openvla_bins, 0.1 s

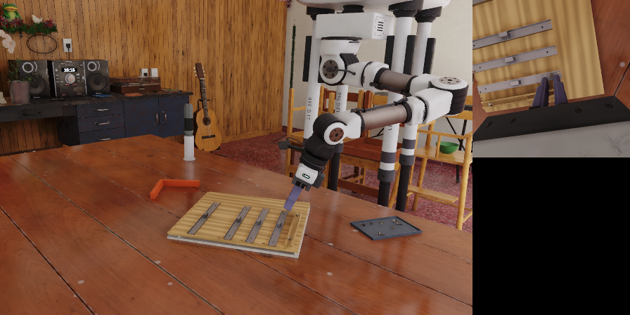R 139 122 1024, -39 85 34, 25 -25 93, 11. Base. Camera 439, 2 -96 -27

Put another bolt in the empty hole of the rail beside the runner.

137 124 123 127 117 107 26 128 128 128
